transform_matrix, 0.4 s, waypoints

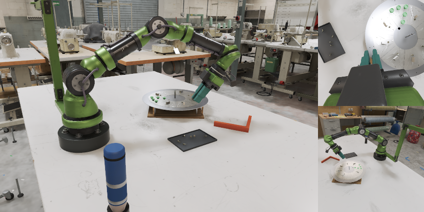R 452 -63 95, -46 30 -84, 32 93 16, 12. Camera -172 -743 401, 51 79 -35, 84 -54 1
matrix: -0.830 0.317 -0.459 0.452 0.191 0.934 0.300 -0.063 0.524 0.161 -0.836 0.095; gripper: 0.012

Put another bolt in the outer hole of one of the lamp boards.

matrix: -0.555 0.648 -0.522 0.406 0.404 0.758 0.511 -0.158 0.727 0.073 -0.683 0.062
